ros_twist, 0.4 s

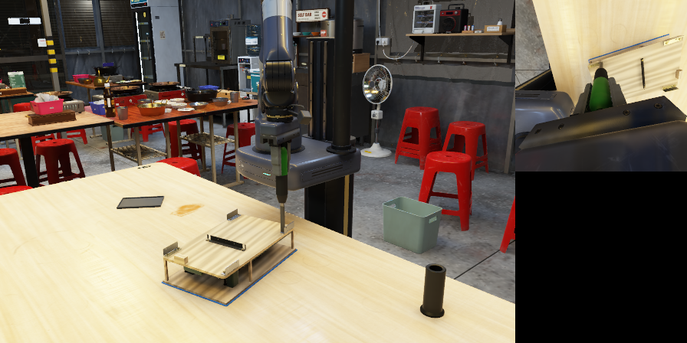R 254 245 999, 0 2 -100, 95 32 1, 30. Base. Camera 979 1099 1332, -58 -76 -29, -79 61 -3

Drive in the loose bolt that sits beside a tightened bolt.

twist: {linear: {x: 0.000, y: -0.001, z: -0.001}, angular: {x: 0.00, y: 0.00, z: 0.00}}
gripper: {position: 0.000}
cmd_vel: {linear: {x: 0.000, y: 0.000}, angular: {z: 0.000}}
